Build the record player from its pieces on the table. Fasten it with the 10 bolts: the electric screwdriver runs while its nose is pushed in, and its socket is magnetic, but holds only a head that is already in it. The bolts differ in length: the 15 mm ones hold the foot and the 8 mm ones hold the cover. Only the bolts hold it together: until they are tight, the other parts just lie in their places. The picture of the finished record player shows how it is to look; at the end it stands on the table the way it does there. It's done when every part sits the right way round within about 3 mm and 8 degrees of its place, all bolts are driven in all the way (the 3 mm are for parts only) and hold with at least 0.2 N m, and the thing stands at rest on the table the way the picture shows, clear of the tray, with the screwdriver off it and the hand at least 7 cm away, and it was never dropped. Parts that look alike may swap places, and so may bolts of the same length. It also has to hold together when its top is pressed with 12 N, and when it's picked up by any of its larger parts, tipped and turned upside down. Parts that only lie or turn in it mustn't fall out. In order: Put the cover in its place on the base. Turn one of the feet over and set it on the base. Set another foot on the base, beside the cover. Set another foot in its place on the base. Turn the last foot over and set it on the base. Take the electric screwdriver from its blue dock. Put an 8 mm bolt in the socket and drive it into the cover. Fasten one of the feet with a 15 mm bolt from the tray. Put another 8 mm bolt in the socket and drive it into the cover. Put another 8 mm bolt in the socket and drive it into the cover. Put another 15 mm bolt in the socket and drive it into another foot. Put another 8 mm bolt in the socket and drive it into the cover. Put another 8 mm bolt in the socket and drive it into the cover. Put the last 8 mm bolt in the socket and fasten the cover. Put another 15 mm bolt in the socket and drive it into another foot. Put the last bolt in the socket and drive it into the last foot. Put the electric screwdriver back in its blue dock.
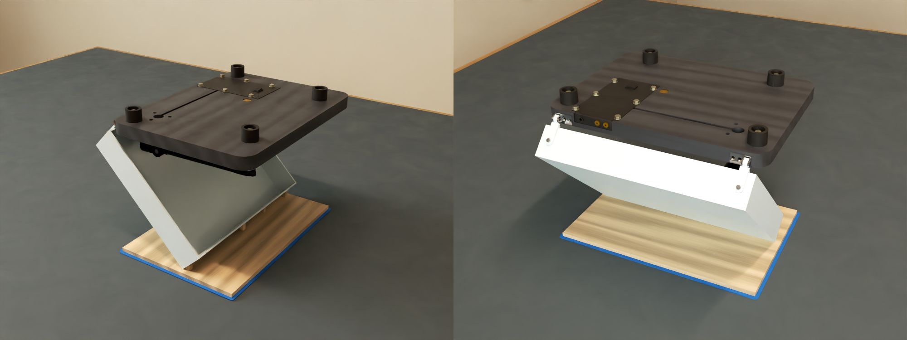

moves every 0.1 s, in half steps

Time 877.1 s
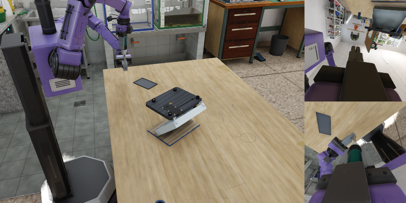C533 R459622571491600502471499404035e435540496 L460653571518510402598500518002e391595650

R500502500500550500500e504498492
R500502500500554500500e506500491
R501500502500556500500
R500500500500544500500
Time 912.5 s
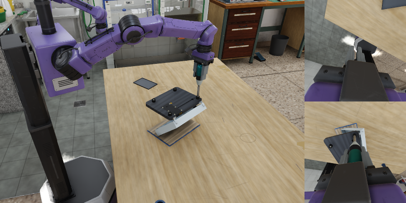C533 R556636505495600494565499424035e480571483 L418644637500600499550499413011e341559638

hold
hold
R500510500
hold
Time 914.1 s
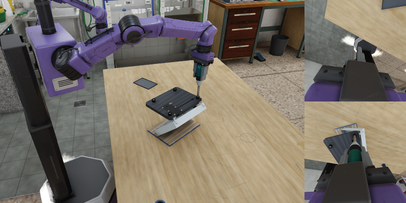C533 R556637505495600494565499424035e480571483 L418644637500600499550499413011e341559638

R500510500
hold
R500510500
hold
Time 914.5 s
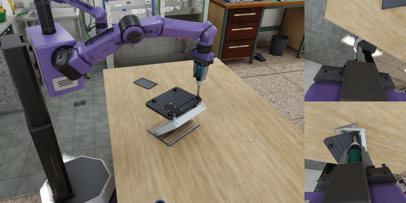C533 R556637505495600494565499424035e480571483 L417644637500600499550499413011e341559638

R500512500
hold
R500510500
hold
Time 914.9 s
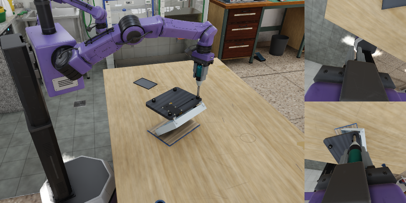C533 R556637505495600494565499424035e480571483 L417644637500600499550499413011e341559638

hold
R500510500
hold
hold
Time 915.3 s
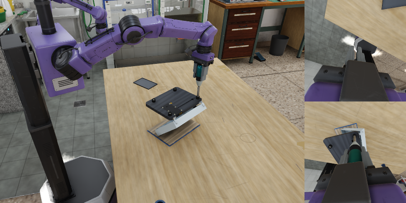C533 R556637505495600494566499425035e480571483 L418644637500600499550499413011e341559638

hold
hold
R500510500
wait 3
Re494496531
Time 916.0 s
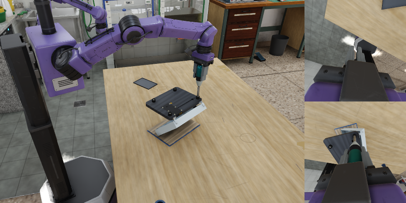C533 R556637505495600494565499424035e480571483 L417644637500600499550499413011e341559638

hold
hold
hold
hold
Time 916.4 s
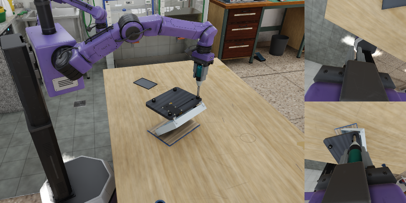C533 R556637505495600494565499424035e479570486 L417644637500600499550499413011e341559638

hold
hold
hold
hold
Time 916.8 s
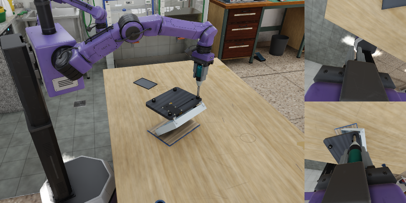C533 R556637505495600494565499424035e479570487 L417644637500600499550499413011e341559638

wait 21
R499506498
R499502498
R500490500
R500476500
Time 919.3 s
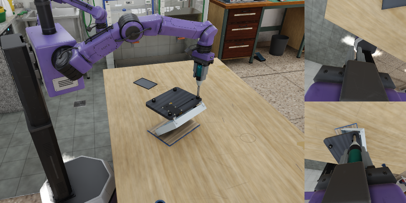C533 R556637505495600494565499424035e479570487 L418644637500600499550499413011e341559638

R500460500
R500442500
R497430495500502500500
R491430487
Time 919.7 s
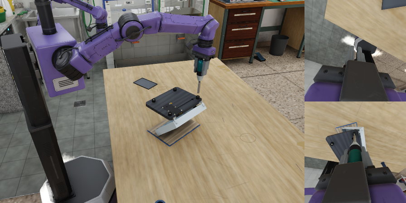C533 R556629505494600494565499424035e479569486 L418644637500600499550499413011e341559638

R485446467500506500500
R479464441500510500500
R468486413500518500500
R456502389500522500500
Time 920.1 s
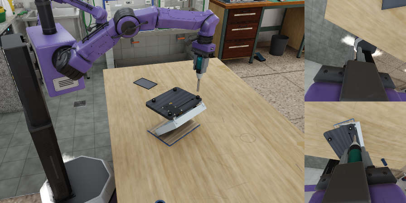C533 R553624497494600495561499420035e476564482 L418644637500600499550499413011e341559638

R446516375500524500500
R442524368500524500500
R442528365500524500500
R441528364500526500500
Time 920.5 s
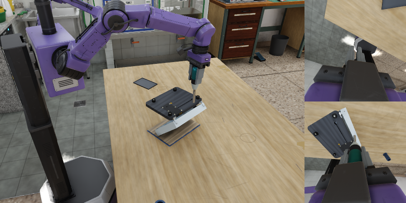C533 R545628477494600496550499413035e468555470 L418644637500600499550499413011e341559638

R443526362500526500500
R443526360500526500500
R444528361500526500500
R447530362500526500500
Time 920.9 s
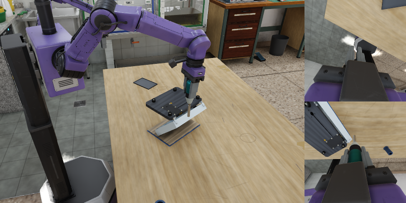C533 R536632456494600497538500407035e461551458 L418644637500600499550499413011e341559638

R449530365499524503500e474492462
R451530364499524503500e485492489
R451530364498526501500e497492509
R448530364498526501500e507496517
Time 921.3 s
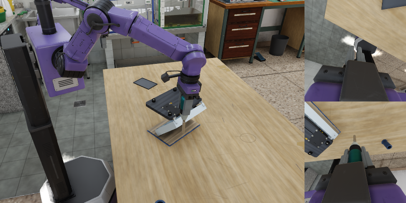C533 R529638435492600498525500403035e458550454 L418644637500600499550499413011e341559638

R447526362497526499500e514504517
R447524362500526500500e523512513
R446524360499526498500e526522502
R446522360497526499500
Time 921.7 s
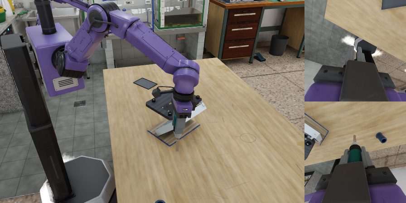C533 R521642414492600500511501401035e460551456 L418644637500600499550499413011e341558638

R444524361497526499500e516532463
R444524361498526501500e518538452
R445526363498526501500
R445528366498524501500
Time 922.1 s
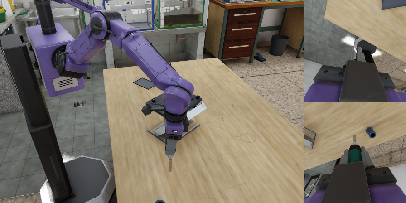C533 R512646393492600500497500400035e463557449 L418644637500600499550499413011e341558638

R448528373498524501500e510554437
R451526381498522501500
R461520403498518501500e509552453
R470514428498514501500
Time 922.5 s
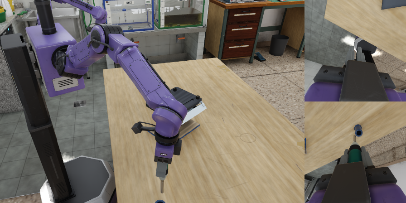C533 R505650376491600501486500401035e464565439 L418644637500600499550499413011e341558638

R482508456
hold
hold
R499496498
hold
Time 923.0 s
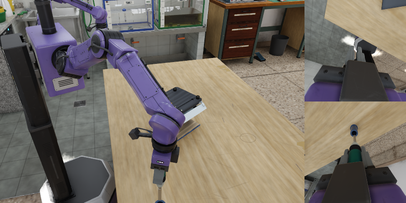C533 R504651372491600501484499401035e464568436 L418644637500600499550499413011e342558638

hold
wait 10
R498500501
R499506503
R498518504
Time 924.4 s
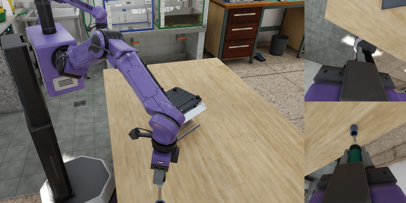C533 R504651371491600501484499401035e464569436 L418644637500600499550499413011e342558638

R498534504
R498552504
R498566504
R498574504
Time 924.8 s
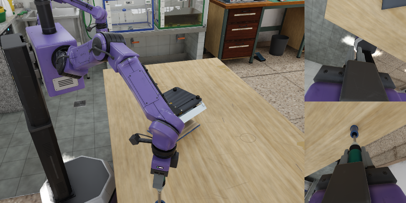C533 R503658372491600501484499401035e465571435 L418644637500600499550499413011e342558638

R499578503
R500578500
R500576500
R500568500
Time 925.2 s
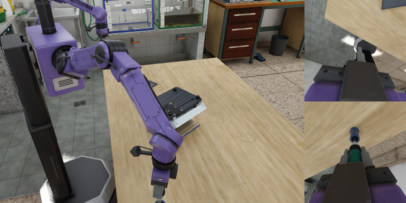C533 R503670372491600501484499401035e467577433 L418644637500600499550499413011e341558638

R499556503
R499540503
R499526503
R499514503
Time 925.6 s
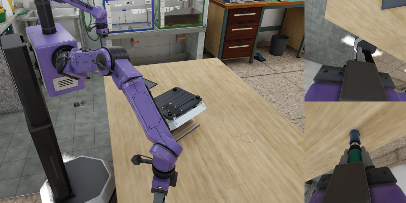C533 R504678372491600500484499401035e468581432 L418644637500600499550499413011e341558638

hold
R497504502
hold
hold
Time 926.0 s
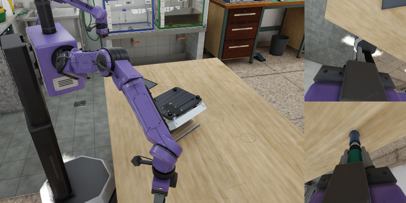C533 R504679372491600500484499401035e468582431 L418644637500600499550499413011e342558638

hold
hold
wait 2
R495502503503500501523
hold
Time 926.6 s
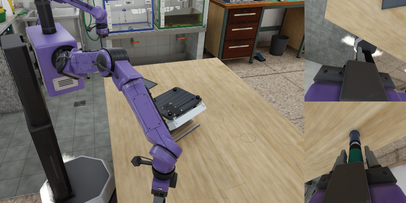C533 R504679372491600501484499401058e468582431 L418644637500600499550499413011e342558638

hold
R500500500500500500500
hold
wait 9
R500496500
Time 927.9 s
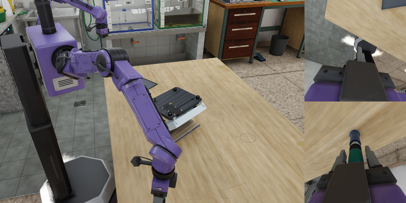C533 R503679372491600501484499401058e468582431 L418644637500600499550499413011e342558638

R500488500
R500474500
R498458501
R500440500
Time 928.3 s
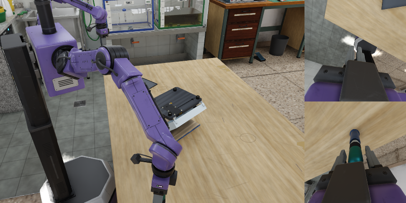C533 R503676372491600501484499401058e467580432 L418644637500600499550499413011e342558638

R501424502
R500414500
R498410501
R498414501
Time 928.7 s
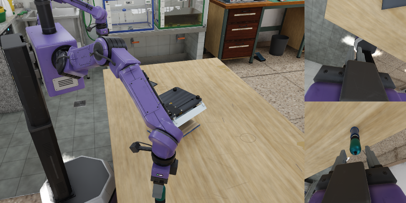C533 R504663372492600501484499401058e466574434 L418644637500600499550499413011e342558638

R500420500
R499434498
R499452498
R499468498
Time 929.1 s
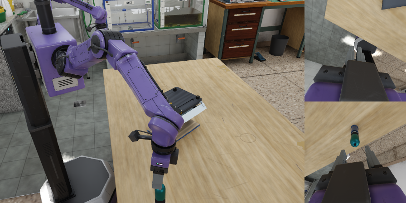C533 R504653372492600501484499401058e464569436 L418644637500600499550499413011e342558638

hold
hold
hold
hold
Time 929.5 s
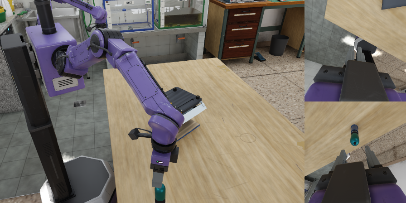C533 R504652372491600501484499401058e464568436 L418644637500600499550499413011e342558638

hold
hold
hold
hold
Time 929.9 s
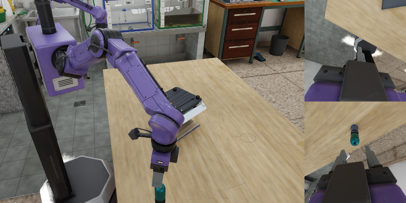C533 R504652372491600501484499401058e464568436 L418644637500600499550499413011e342558638

hold
hold
hold
hold
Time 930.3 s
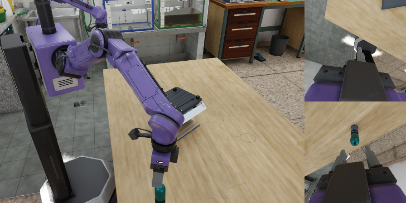C533 R504652372491600501484499401058e464568436 L418644637500600499550499413011e342558638

done
